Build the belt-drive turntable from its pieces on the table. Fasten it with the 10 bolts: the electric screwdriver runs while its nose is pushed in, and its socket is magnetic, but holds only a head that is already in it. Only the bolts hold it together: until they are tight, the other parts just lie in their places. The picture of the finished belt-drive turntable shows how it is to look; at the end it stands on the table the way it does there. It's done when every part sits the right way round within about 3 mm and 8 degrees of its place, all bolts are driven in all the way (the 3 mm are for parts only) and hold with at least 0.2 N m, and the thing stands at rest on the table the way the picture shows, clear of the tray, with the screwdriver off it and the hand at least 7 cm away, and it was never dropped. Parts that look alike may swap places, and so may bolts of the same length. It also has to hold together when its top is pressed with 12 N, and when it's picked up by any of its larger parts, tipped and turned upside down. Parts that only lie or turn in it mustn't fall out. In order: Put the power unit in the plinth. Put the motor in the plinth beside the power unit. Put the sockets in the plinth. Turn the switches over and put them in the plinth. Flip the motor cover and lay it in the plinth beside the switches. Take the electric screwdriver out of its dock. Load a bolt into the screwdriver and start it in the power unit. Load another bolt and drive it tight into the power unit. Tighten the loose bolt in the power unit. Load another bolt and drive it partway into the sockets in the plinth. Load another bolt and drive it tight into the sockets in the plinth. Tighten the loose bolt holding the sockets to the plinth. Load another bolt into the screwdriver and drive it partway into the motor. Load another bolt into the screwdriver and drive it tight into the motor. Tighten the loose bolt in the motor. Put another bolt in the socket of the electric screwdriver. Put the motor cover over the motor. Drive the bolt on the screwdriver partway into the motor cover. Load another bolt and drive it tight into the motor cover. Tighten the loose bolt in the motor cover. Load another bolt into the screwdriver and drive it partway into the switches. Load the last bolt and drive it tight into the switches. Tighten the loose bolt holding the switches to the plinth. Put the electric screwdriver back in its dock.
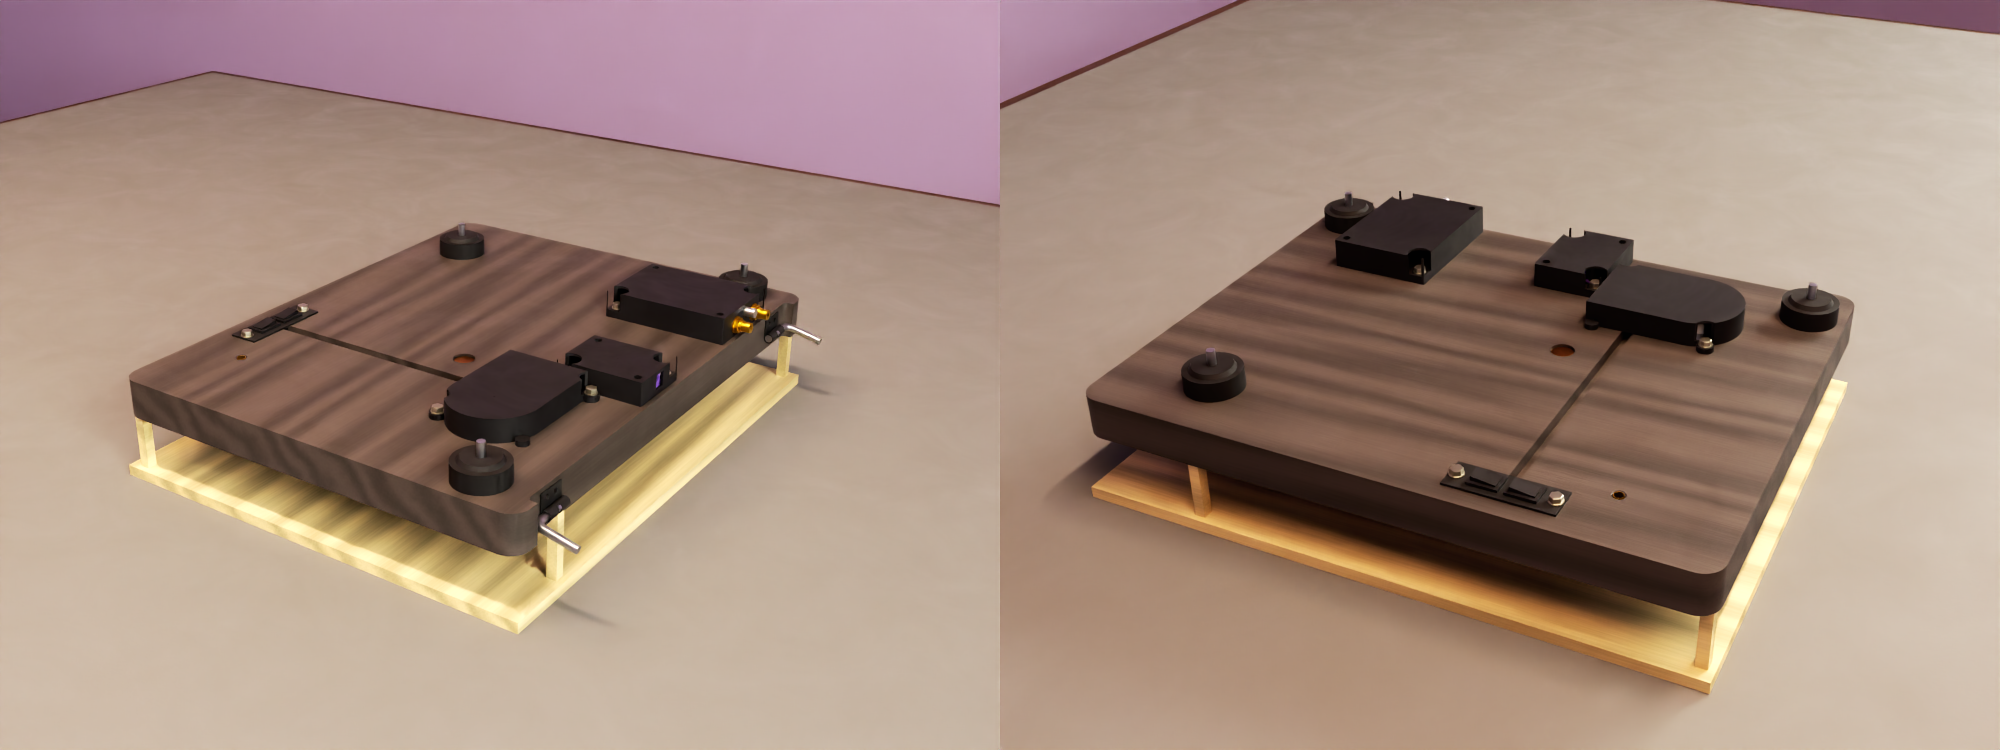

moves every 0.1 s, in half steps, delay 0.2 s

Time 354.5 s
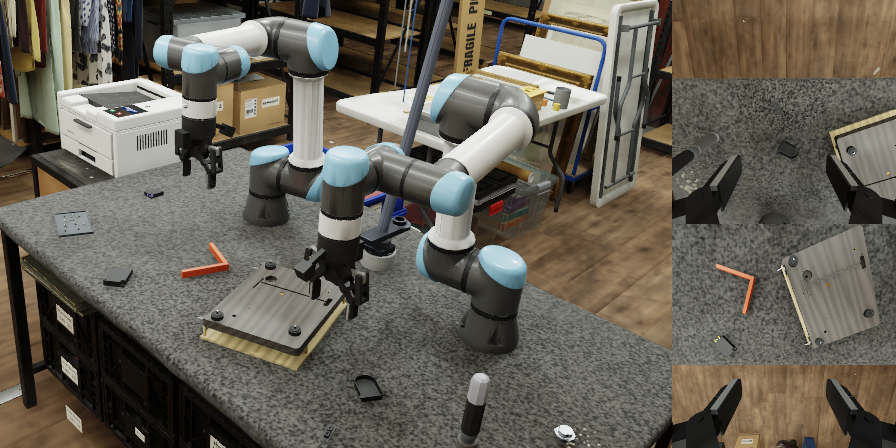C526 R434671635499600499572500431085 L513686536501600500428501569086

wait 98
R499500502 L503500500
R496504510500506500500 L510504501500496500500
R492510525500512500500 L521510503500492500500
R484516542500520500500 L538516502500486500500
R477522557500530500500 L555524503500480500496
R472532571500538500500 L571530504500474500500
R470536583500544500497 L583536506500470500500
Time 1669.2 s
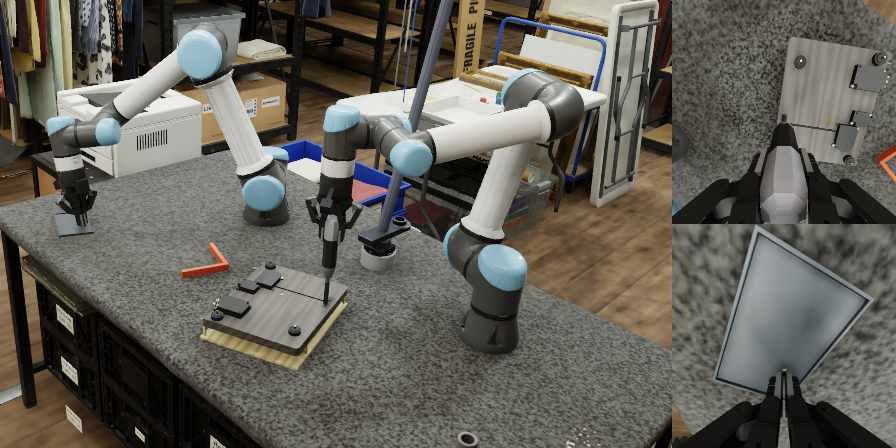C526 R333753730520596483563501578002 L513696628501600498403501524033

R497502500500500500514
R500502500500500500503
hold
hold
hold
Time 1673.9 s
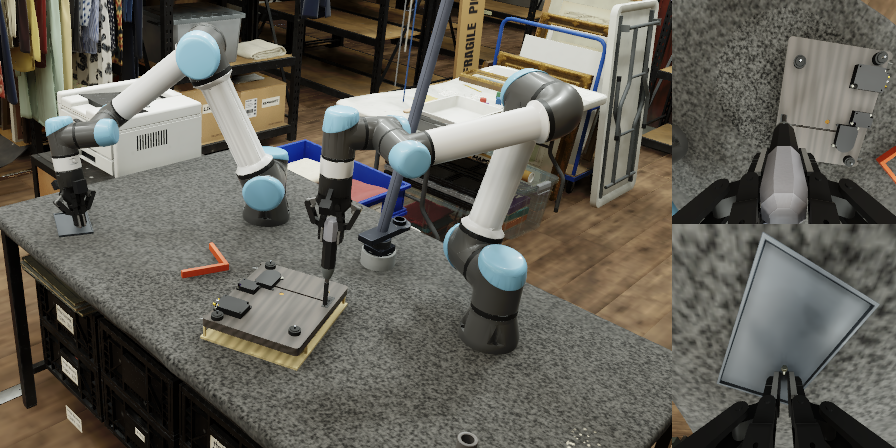C526 R332754730520597483563501578007 L512696628501600498403501524033

hold
L501498498
L502498501
hold
hold
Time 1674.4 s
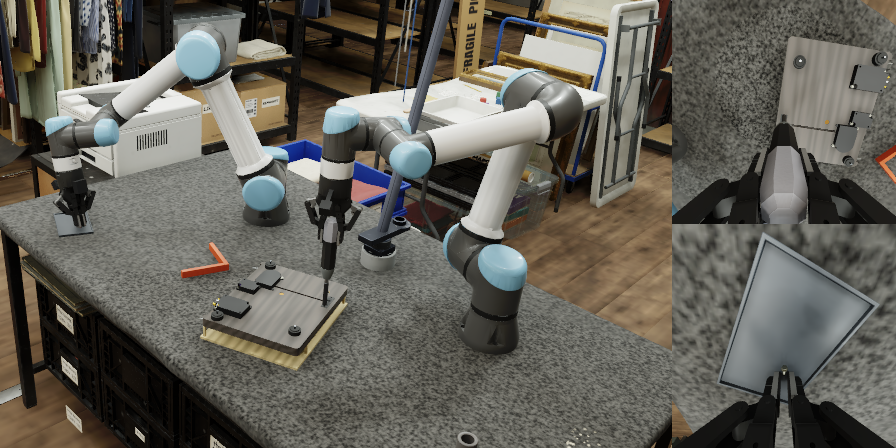C526 R332754730520597483563501578007 L512696627500600498403501524033

L500500500
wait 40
L500498500
hold
L500496500
L503496500
L503498500
L502500501
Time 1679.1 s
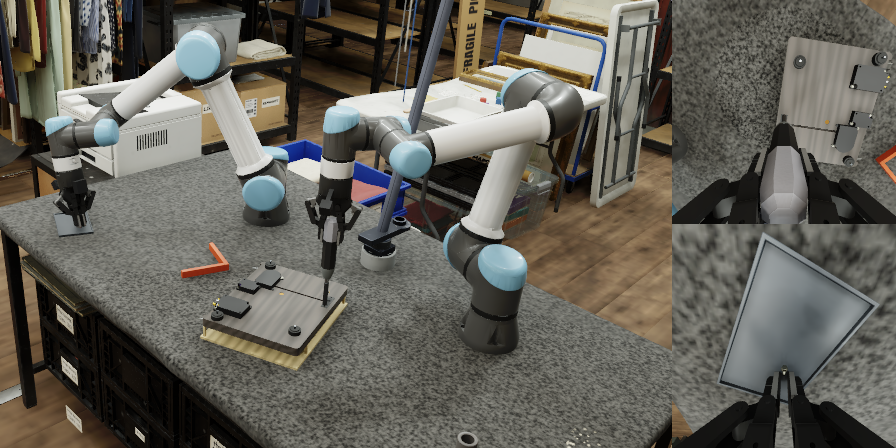C526 R332754730520597483563501578007 L512696628500600498403501524033

L499498502
L499498502
L497498500
L497498500
L498500499
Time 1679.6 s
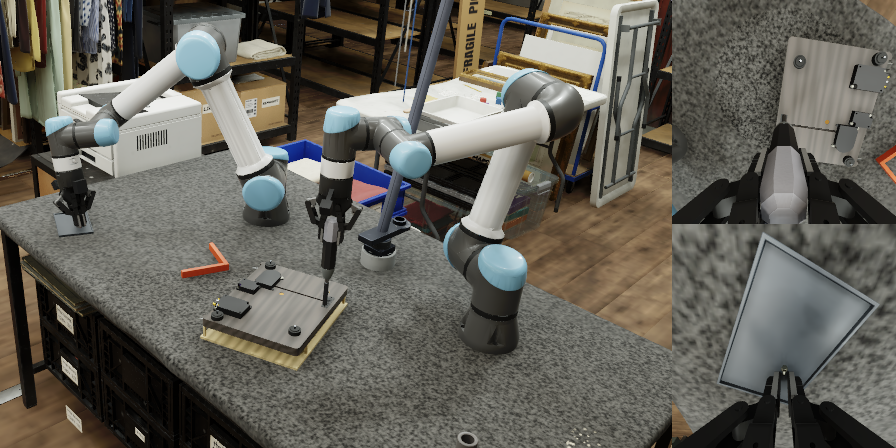C526 R332754730520597483563501578007 L512696628500600497403501524033

hold
L500498497
L501498498
hold
L503500500
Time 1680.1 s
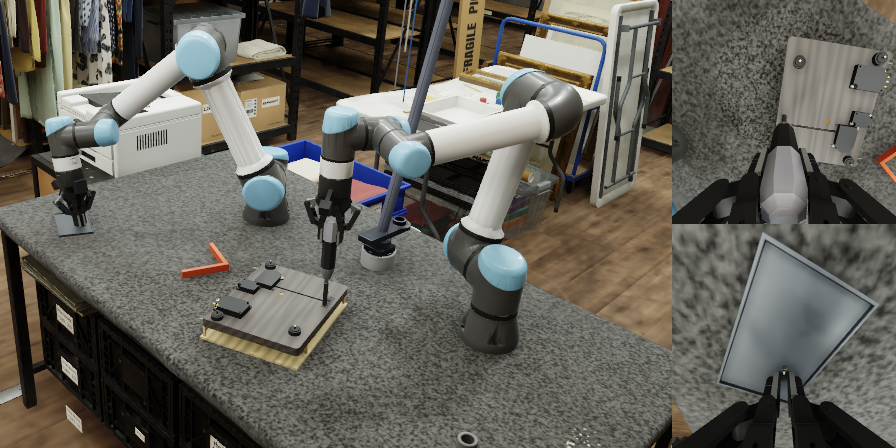C526 R332754730520597483563501578007 L512696628501600498403501524033

L503498500
L503500503
L500500503
L499498502
L498498499
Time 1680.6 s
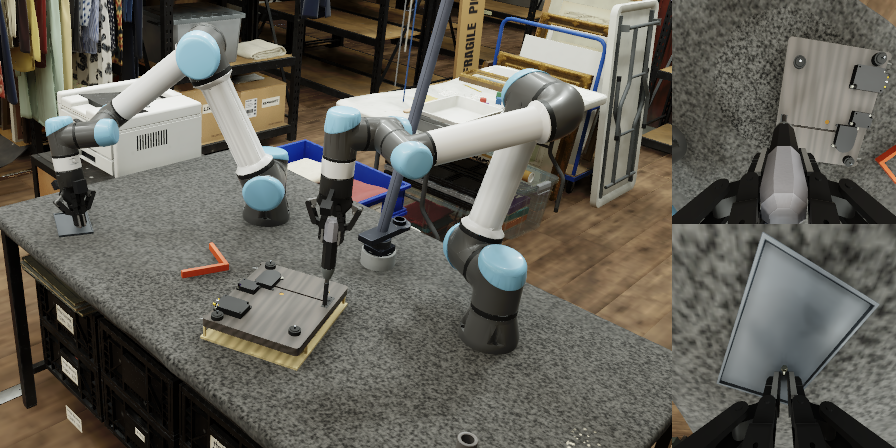C526 R332754730520596483563501578007 L513696628500600498403500524033

hold
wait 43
L500500500
L498506499
L498510499
hold
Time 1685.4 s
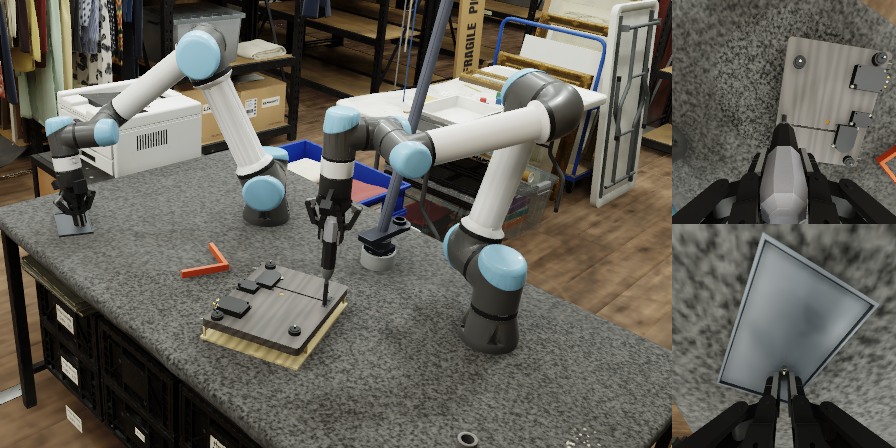C526 R332754730520596483563501578007 L512696628500600498403501524033

L500506500
hold
hold
hold
hold
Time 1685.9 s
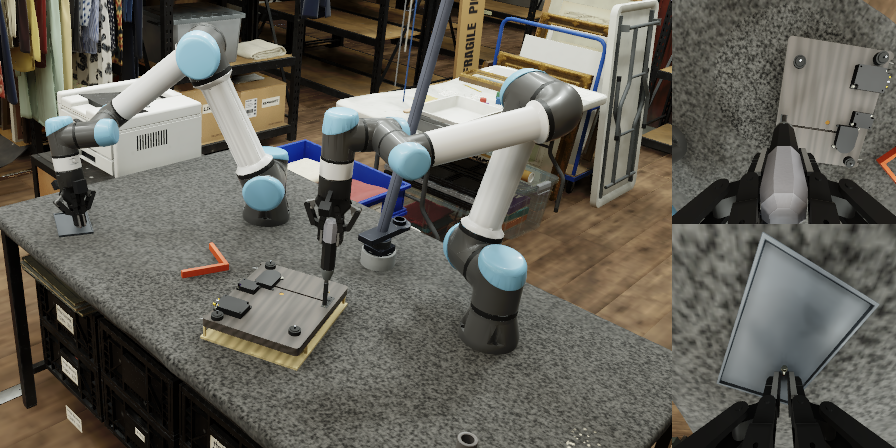C526 R332754730520596483563501578007 L512697628501600498403501524033

hold
hold
hold
hold
hold
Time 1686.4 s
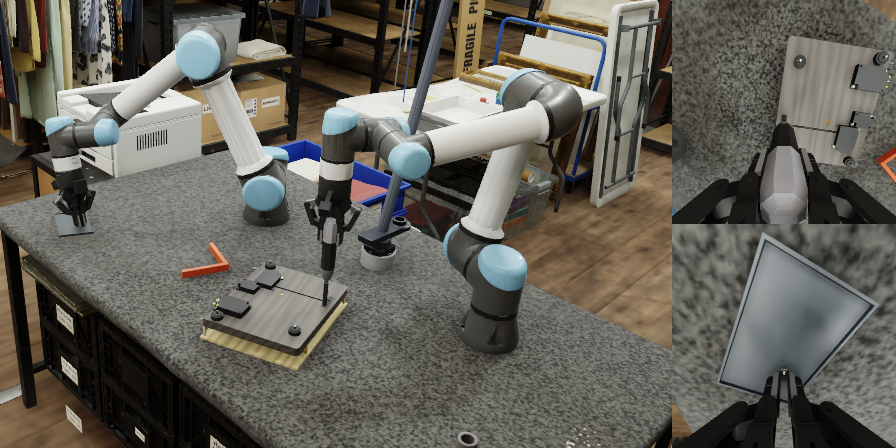C526 R332754730520596483563501578007 L512697628501600498403501524033

L500504500
L500498500
L502496501
L502496501
hold
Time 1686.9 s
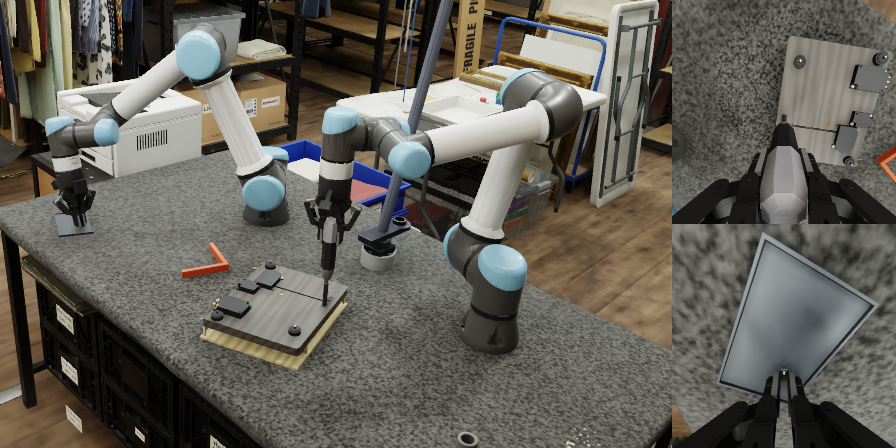C526 R332754730520596483563501578007 L512697628501600498403501524033

L498498499
hold
hold
hold
hold
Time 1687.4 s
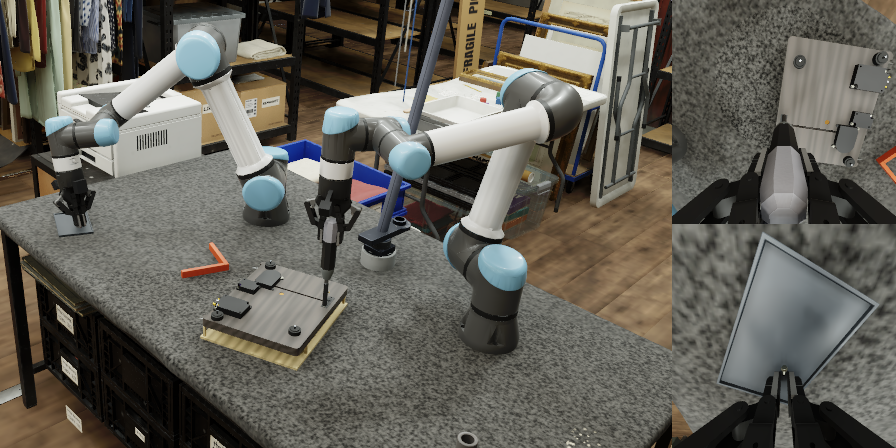C526 R332754730520596483563501578007 L512697628501600498403501524033

hold
hold
hold
hold
hold
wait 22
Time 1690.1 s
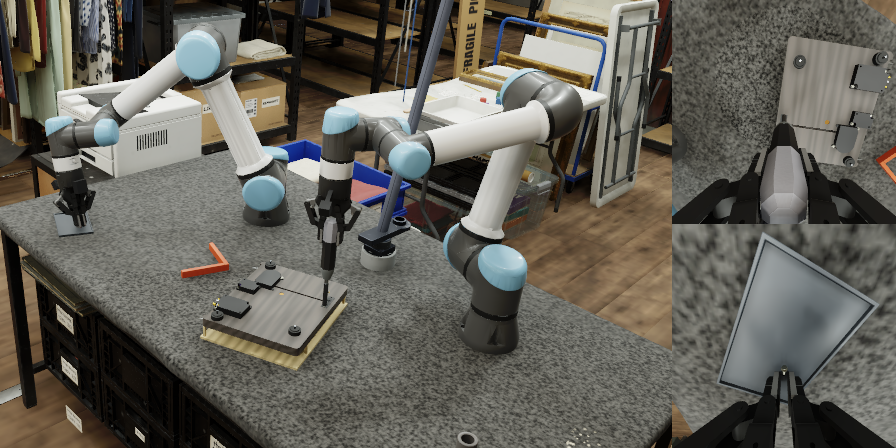C526 R332754730520597483563501578007 L512697628501600498403501524033

hold
hold
hold
hold
hold
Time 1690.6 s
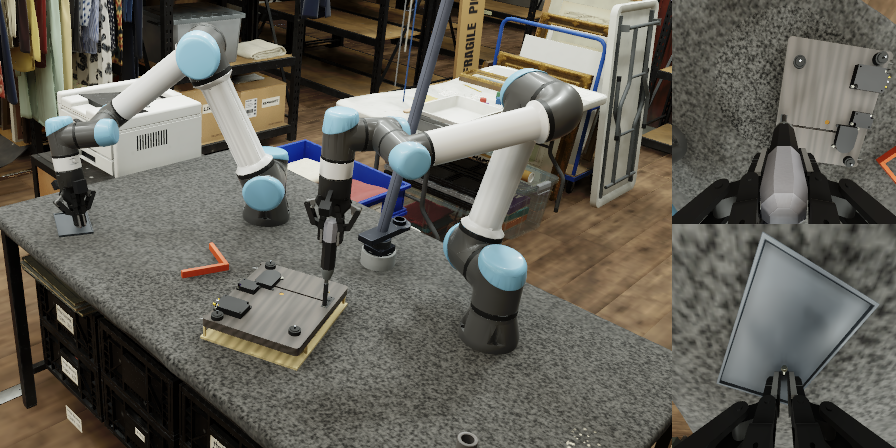C526 R332754730520597483563501578007 L512697628501600498403501524033

hold
hold
hold
hold
hold
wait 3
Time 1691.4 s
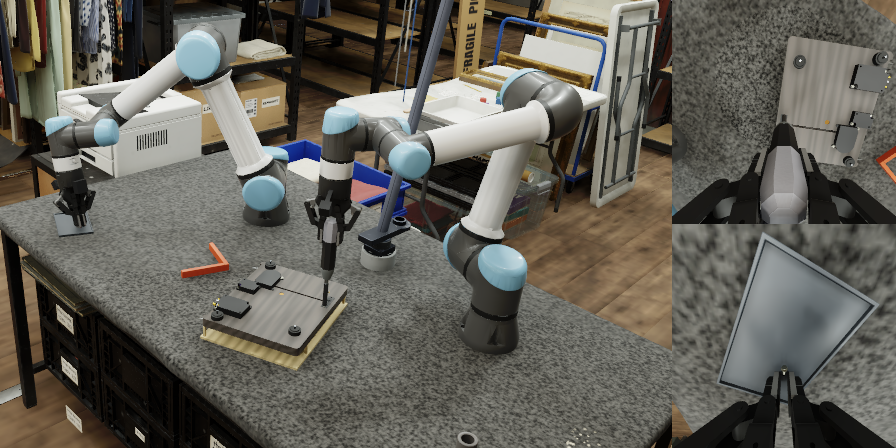C526 R332754730520596483563501578007 L512697628501600498403501524033

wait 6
R500500500 L500496500
R499498502 L502492501
R499494502502500501500 L502486501
R499488502503500505500 L499476502
R500482500508500509500 L493470502
